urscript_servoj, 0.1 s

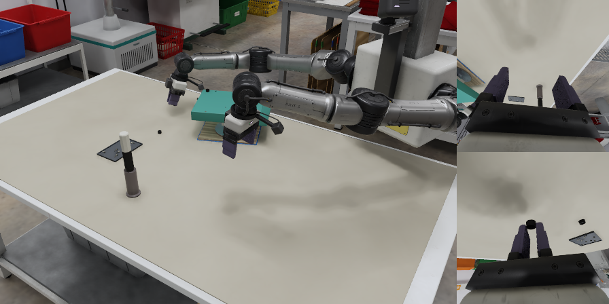R joints 43 76 -33 62 77 -74 -2, 484 -751 70, 33 -10 -94, 31 95 1, 15. L joints 101 -10 -79 27 92 -97 -34, 671 -53 259, 3 -13 -99, 96 29 0, 80. Torso joints 181. Base. Camera 1321 771 899, -50 -68 -53, -80 60 -1
servoj([0.7449, 1.3245, -0.5779, 1.0774, 1.3437, -1.2967, -0.0360]) # right
rq_move(214) # right
servoj([1.7650, -0.1793, -1.3820, 0.4655, 1.5995, -1.7001, -0.6012]) # left
rq_move(39) # left
set_torso([0.181])
set_base([0.000, 0.000, 0.0000])

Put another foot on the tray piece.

servoj([0.7388, 1.3904, -0.5471, 1.2071, 1.4431, -1.3800, -0.1189]) # right
rq_move(217) # right
servoj([1.7649, -0.1786, -1.3821, 0.4670, 1.5995, -1.7006, -0.6002]) # left
